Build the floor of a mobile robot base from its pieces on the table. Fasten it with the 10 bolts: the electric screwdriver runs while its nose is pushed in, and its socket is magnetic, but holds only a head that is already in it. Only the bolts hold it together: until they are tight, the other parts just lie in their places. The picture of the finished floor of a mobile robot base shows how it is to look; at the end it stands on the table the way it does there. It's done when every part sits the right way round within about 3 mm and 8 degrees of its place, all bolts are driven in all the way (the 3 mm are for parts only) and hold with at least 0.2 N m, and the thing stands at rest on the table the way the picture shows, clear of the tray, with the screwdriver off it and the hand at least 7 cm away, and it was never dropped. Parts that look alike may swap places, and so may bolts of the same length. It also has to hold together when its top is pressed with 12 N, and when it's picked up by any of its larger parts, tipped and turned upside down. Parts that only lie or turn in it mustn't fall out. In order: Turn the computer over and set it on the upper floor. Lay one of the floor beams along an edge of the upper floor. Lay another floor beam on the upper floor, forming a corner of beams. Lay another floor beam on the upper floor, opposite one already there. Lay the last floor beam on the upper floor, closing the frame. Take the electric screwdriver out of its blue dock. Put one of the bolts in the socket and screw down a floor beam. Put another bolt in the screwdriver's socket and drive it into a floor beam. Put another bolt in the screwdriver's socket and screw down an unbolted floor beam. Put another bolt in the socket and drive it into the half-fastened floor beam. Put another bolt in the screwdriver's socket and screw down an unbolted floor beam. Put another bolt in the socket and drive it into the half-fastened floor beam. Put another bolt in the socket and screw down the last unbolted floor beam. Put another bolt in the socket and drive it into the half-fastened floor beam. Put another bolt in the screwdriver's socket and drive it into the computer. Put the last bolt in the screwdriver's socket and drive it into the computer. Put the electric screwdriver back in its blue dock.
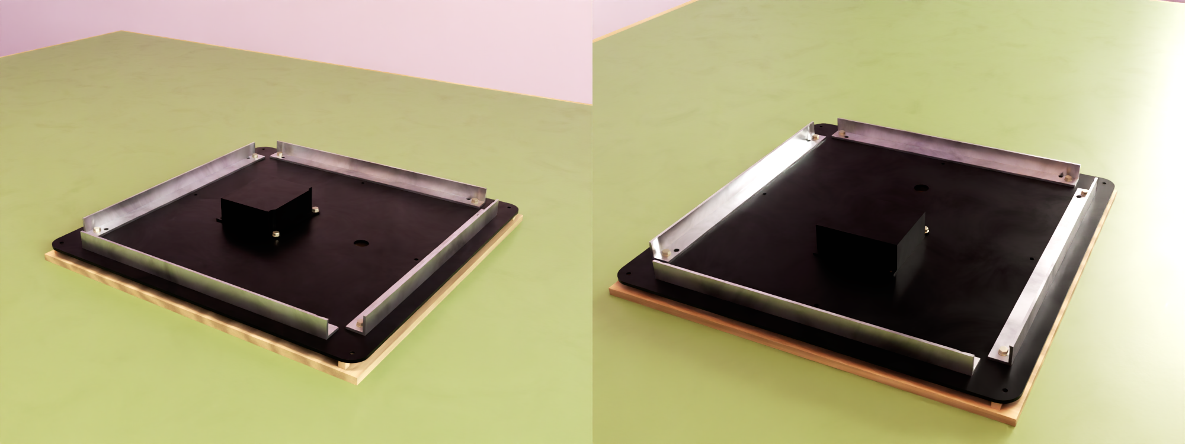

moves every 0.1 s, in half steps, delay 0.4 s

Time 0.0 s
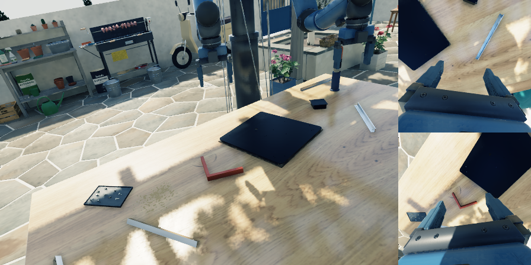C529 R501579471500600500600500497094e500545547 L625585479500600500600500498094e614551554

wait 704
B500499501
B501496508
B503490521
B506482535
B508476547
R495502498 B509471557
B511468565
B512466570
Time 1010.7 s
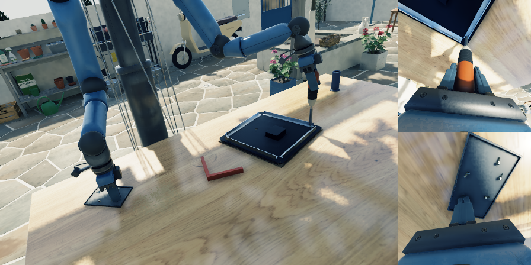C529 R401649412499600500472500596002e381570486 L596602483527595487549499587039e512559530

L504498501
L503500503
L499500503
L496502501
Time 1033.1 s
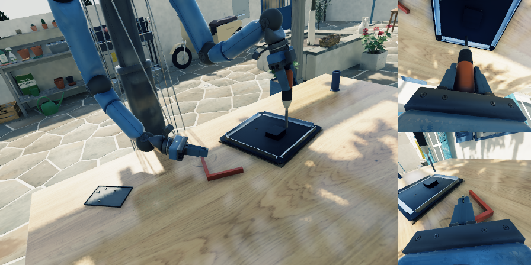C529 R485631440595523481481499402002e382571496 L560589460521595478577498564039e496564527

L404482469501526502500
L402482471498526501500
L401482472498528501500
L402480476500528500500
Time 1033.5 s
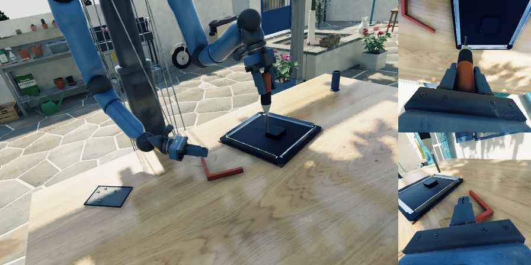C529 R485631440595523481481499402002e382571496 L538586452516595474588498548039e489565526

L402480476500526500500
L400484477500524500500
L404490475500520500500
L415498476501512502500
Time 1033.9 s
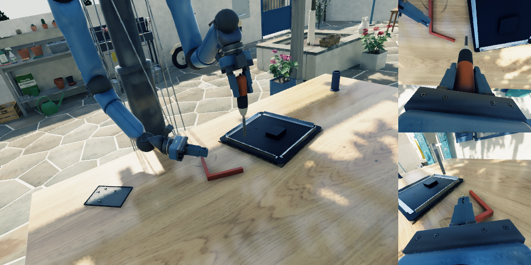C529 R485631440595523481481499402002e382571496 L517582445510595471596498529039e483566526

L432502476
L453502483
L473500491
L489498498
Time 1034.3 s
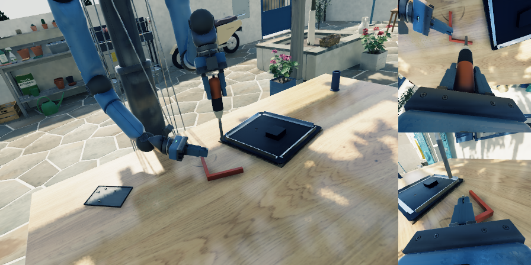C529 R485631440595523481481499402002e382571496 L495580440506595470599498513039e477566523

hold
hold
hold
hold
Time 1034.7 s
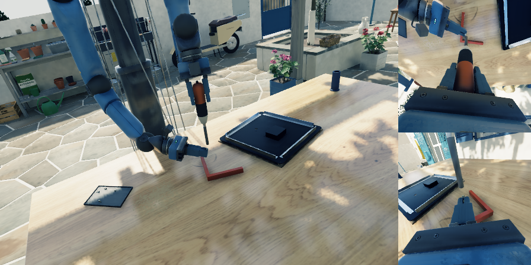C529 R485631440595523481481499402002e382571496 L486581436505595471599498512039e475565522

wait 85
L498500501
L497504503
L496508506
L498510505
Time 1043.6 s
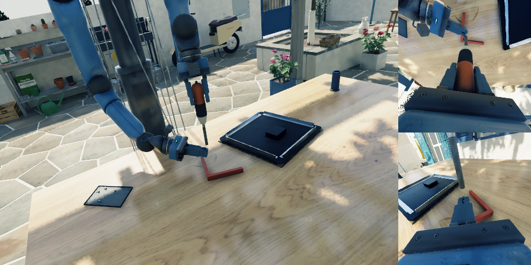C529 R485631440595523481481499402002e382571496 L486581436505595471599498512039e475565522

L499508503
L499504503
hold
L498498501
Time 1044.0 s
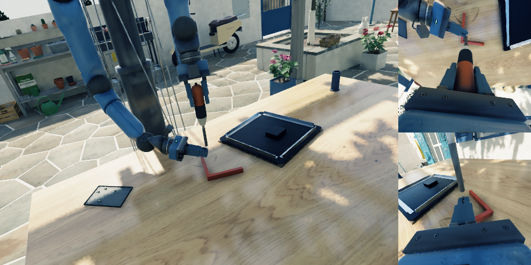C529 R485631440595523481481499402002e382571496 L486583437505595471599498512039e475566524

hold
hold
hold
hold
hold
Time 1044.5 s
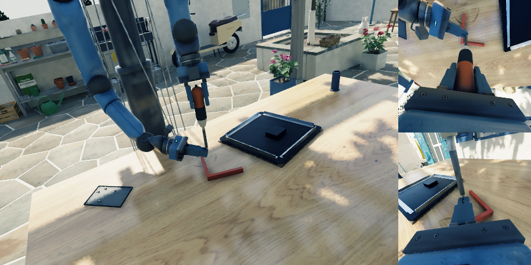C529 R485631440595523481481499402002e382571496 L485584437505595471599498512039e475566524

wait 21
L501500502
R500498500 L501504502
L501506502
L500504500
L500504500
L500504500
R501494502501498496500 L500506500
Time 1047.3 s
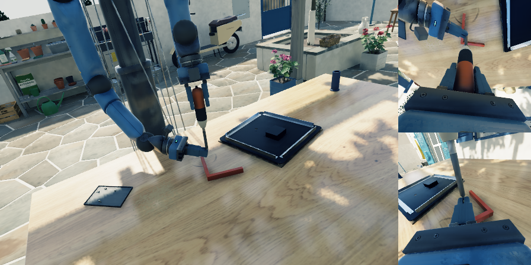C529 R485631440595523481481499402002e382571496 L486586437505595471599498512039e475566525

R500494500499498492500 L499508503
R502494499497500486500 L499506503
R504492499496500482500 L499506503
R504494501495500481500
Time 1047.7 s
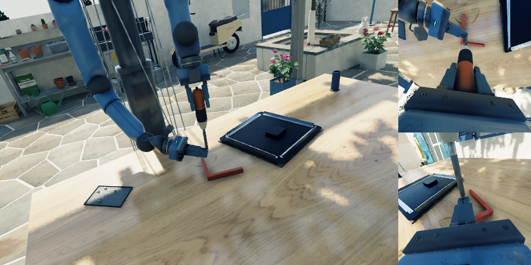C529 R485632440596523482482500402002e383571496 L486586437505596471599498512039e475566525

R504494501496500478500
R504494501497500480500 L496504501
R504496499496500484500
R502496499497500491500
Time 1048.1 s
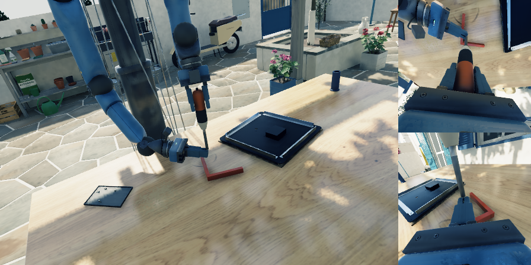C529 R485632440597512481481499402002e386570492 L486587437506595470599498512039e475567526

L498502501
R501494502 L498502501
L499502503
L499500503
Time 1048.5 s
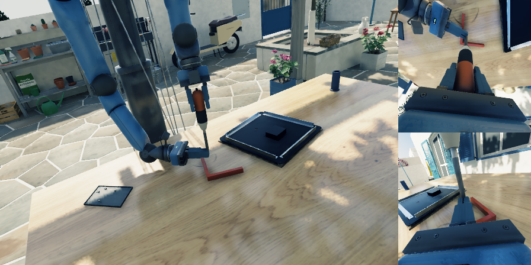C529 R486631439598501481481499402002e393568486 L486587437506595470599497512039e475567526

L498496501
L496496501
L496498501
hold
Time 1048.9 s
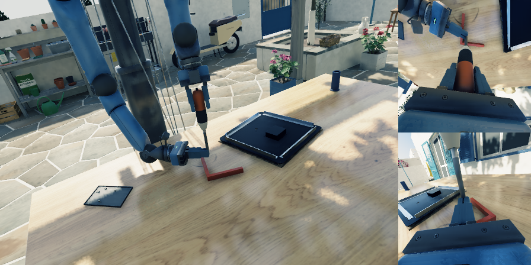C529 R486631440598501481481499402002e392568486 L486587437506595470599498512039e475567525

hold
hold
hold
hold
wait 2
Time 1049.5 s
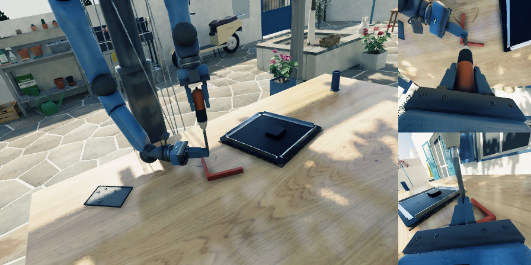C529 R486631440598500481481499402002e392568486 L486586437506595470599497512039e475567525

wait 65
R500500500499500498514
R500500500499500498507
hold
hold
L501498502500500500500
R501500502501500502497
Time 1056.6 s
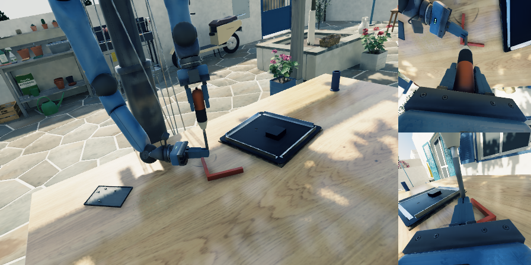C529 R486631440598500481481499402002e393568485 L485586437506595470599498512039e475567525

R496500501501500502497 L500492500
R484498504500500500500 L501484502
R469498507500496500500 L509478512499496498500
R448500508499486503504 L525480534500488500500
